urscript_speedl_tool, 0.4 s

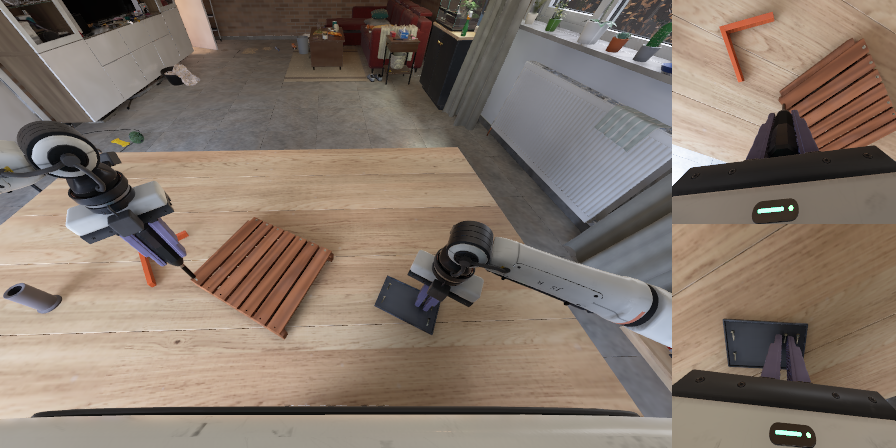R 222 564 211, 0 100 -1, 84 -1 -55, 9. L -365 424 266, 0 100 0, 82 0 57, 29. Base. Head 0 50. Camera 580, 0 77 64, 100 0 0

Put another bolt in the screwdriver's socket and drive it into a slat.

speedl(in_tool([-0.002, 0.001, 0.004, 0.00, 0.00, 0.00]), a=5) # right
rq_move(254) # right
speedl(in_tool([-0.001, 0.001, 0.010, 0.00, 0.00, 0.00]), a=5) # left
rq_move(255) # left
set_base([0.000, 0.000, 0.000])
set_head([0.00, 0.00])
